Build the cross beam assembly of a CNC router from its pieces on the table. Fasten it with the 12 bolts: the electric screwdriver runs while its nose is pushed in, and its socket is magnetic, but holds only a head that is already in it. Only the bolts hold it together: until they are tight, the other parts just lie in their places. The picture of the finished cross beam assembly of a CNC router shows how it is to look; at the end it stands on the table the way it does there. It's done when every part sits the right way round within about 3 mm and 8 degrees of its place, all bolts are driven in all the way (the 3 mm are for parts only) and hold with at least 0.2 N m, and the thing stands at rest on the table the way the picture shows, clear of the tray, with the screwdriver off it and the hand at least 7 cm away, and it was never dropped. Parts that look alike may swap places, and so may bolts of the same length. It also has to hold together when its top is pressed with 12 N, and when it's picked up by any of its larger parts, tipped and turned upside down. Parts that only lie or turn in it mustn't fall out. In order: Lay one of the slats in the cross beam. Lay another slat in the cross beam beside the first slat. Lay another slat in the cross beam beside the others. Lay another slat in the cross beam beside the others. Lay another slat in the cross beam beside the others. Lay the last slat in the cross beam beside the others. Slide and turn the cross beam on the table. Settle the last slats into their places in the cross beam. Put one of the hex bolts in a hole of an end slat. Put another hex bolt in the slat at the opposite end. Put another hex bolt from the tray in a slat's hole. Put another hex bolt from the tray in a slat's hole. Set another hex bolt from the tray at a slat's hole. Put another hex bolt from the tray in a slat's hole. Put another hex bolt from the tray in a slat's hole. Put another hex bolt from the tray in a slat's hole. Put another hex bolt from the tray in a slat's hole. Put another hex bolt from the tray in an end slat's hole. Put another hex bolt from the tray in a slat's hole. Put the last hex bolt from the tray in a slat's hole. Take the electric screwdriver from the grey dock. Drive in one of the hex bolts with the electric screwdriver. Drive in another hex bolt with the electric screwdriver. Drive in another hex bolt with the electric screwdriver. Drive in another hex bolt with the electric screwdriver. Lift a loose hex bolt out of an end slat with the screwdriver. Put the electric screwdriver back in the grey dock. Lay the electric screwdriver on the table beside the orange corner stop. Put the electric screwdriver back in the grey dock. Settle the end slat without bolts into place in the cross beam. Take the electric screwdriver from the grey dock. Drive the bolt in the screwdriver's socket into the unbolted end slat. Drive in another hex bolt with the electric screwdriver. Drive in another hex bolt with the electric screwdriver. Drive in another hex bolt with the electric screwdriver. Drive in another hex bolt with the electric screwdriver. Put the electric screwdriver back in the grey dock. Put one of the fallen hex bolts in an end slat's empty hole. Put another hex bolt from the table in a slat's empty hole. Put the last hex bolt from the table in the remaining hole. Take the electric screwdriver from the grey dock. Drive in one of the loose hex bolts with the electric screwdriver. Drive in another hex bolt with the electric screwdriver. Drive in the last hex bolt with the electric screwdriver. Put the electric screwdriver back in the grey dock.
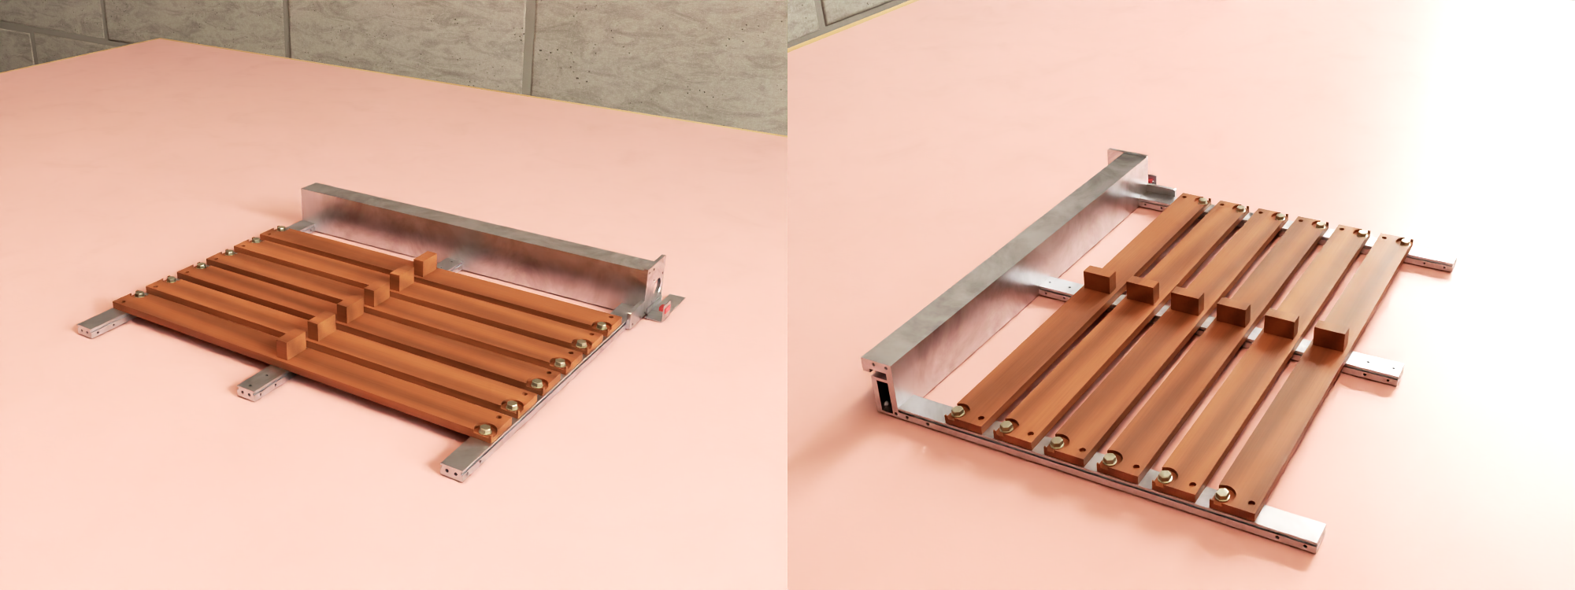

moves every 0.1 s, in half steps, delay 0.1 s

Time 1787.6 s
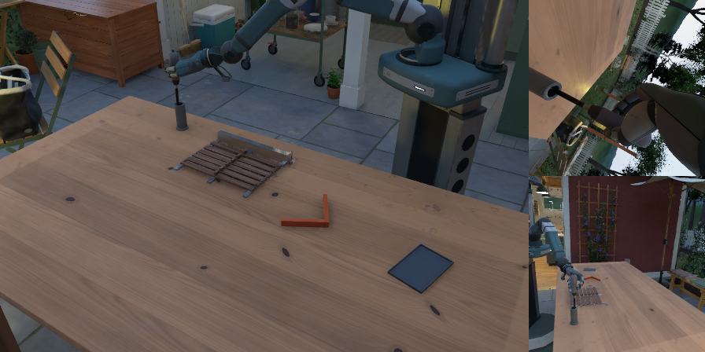C534 R421658662438535570425501434020t515528624i520565625m504562625e540579633

R502498499
hold
hold
hold
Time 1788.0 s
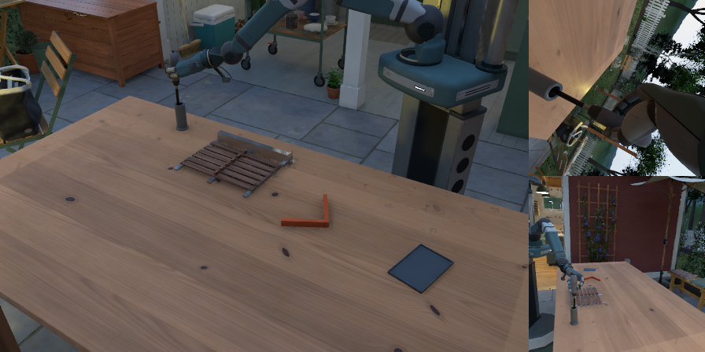C534 R421659662438535570425501434020t515528624i520565625m504562625e540580633

R501508502
R503526501
R502538499
R500542500
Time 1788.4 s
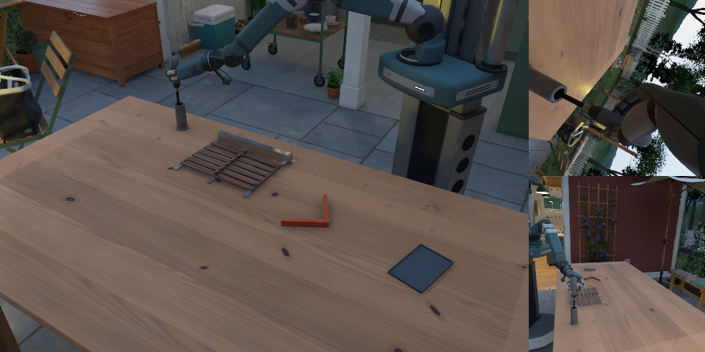C534 R421663662439535571425501434020t515528624i520565625m504562625e540581633

R500540500
R500540500
R500536500
R500528500
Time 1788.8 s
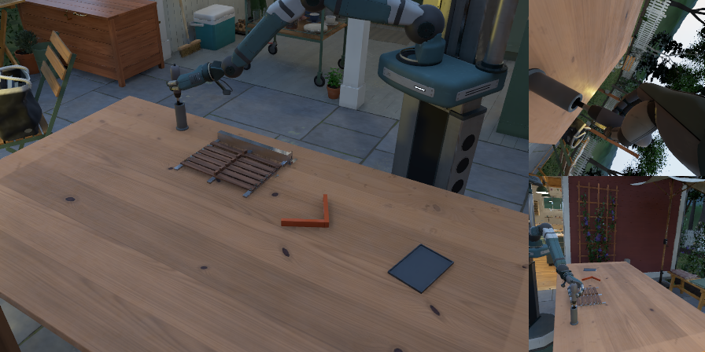C534 R421672662439535571425501434020t515528624i520565625m504562625e538589634

R502518499
hold
hold
hold
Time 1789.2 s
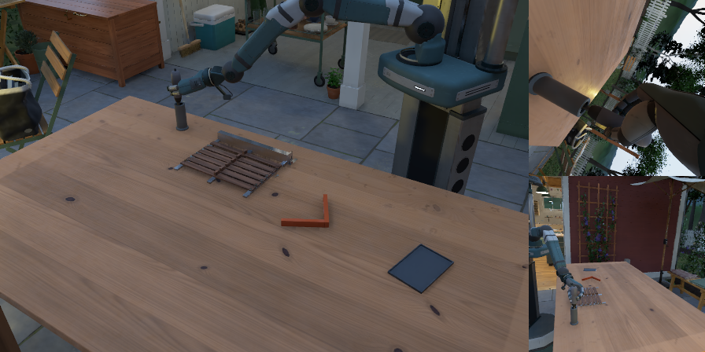C534 R421675662439535571425501434020t515528624i520565625m504562625e537592634

hold
hold
R500502500
R500506500
R499508498
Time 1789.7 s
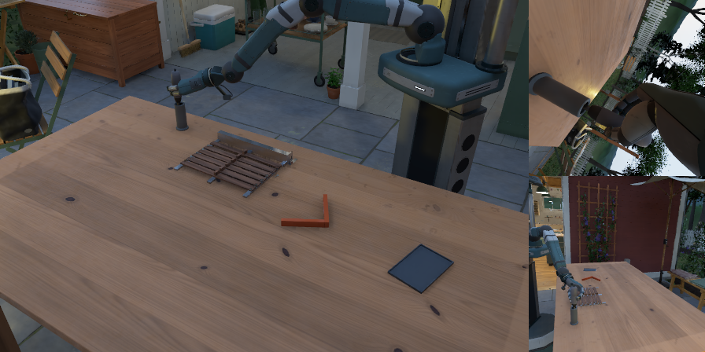C534 R421676662439535571425501434020t515528624i520565625m504562625e537593634

R499506498
R502508499
R502508499
R502506499
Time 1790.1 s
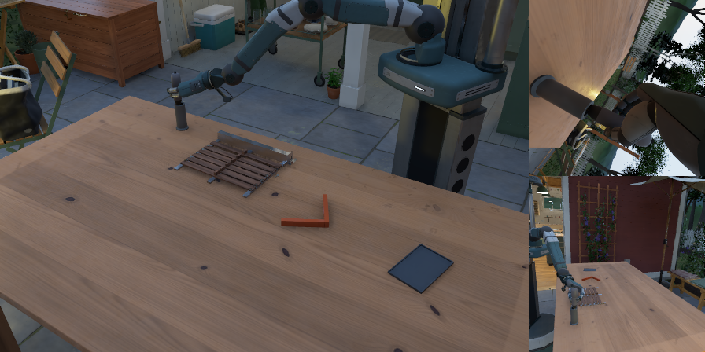C534 R420678662438535570425501434020t514528624i520565625m504562625e537594634

R502506499
R502508499
R502510499t503525492
R500500500
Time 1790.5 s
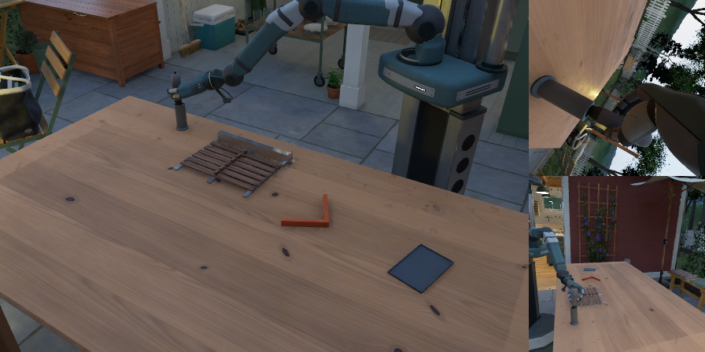C534 R420678662438535571425500434020t513528624i520565625m504563625e537595634

hold
hold
Rt503525491
R502500499
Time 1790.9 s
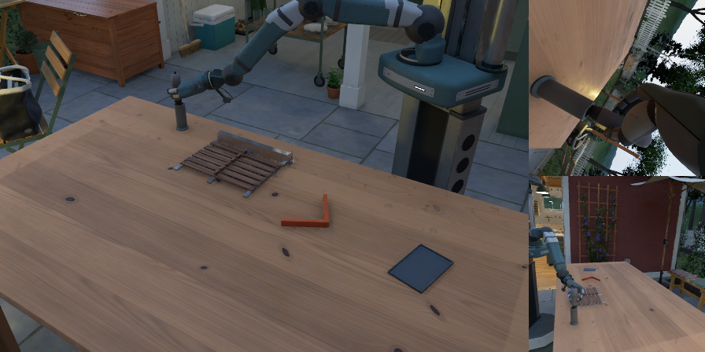C534 R420678662438535570425501434020t514528624i520565625m504562625e537595634

hold
Rt503524492i500484494
R501502502t501512497i500492498m501496499
Rt500499500i500501500m500501500
